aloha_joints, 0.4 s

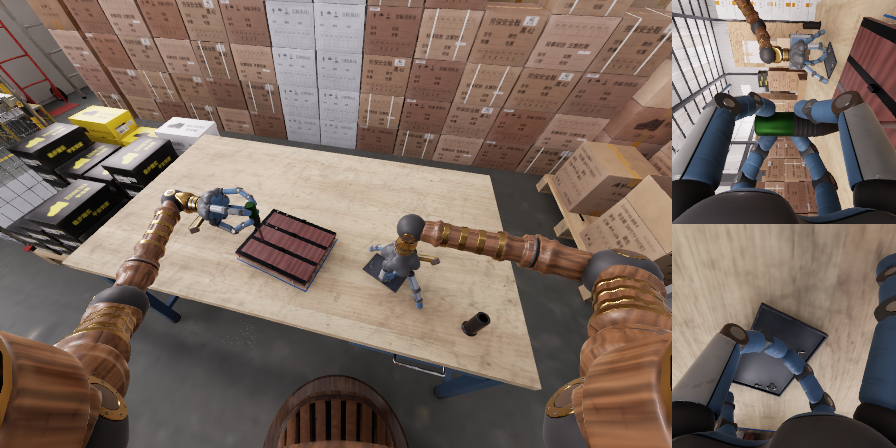R joints 57 69 -113 115 61 -79 -56, 544 -213 15, 0 0 -100, -52 85 0, 0, tips 0 -9 163, 134 0 167, 0 10 164, -134 0 167. L joints 53 47 -60 57 128 -106 -48, 673 290 223, -18 -98 -1, -71 13 -69, 40, tips 0 31 177, 30 2 177, -1 -28 177, -29 -1 177. Torso joints 354. Base. Head 0 50. Camera 114 1 834, 64 0 -77, 0 -100 0
[0.933, 0.827, -1.045, 1.003, 2.236, -1.857, -0.831, 0.20, 0.000, 0.031, 0.177, 0.030, 0.002, 0.177, -0.001, -0.028, 0.177, -0.029, -0.001, 0.177, 0.986, 1.203, -1.976, 2.001, 1.059, -1.382, -0.982, 0.00, 0.000, -0.009, 0.163, 0.134, 0.000, 0.167, 0.000, 0.010, 0.164, -0.134, 0.000, 0.167, 0.354, 0.000, 0.000, 0.000, 0.001, 0.874]

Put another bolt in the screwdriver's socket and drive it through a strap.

[0.935, 0.825, -1.045, 1.008, 2.236, -1.856, -0.828, 0.13, -0.003, 0.010, 0.165, -0.001, -0.018, 0.158, 0.018, 0.003, 0.156, 0.002, 0.017, 0.157, 0.982, 1.183, -1.978, 1.979, 1.043, -1.381, -0.942, 0.00, 0.000, -0.007, 0.162, 0.134, 0.000, 0.167, 0.000, 0.006, 0.161, -0.135, 0.000, 0.166, 0.355, 0.000, 0.000, 0.000, -0.002, 0.875]
